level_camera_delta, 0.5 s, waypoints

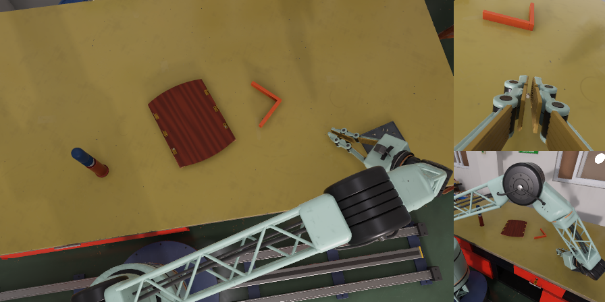R 375 1184 426, -57 57 59, 64 -14 76, 6. Base. Camera 1235, -1 95 30, 100 1 0

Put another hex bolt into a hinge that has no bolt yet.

R304489553477467456494 B500500500
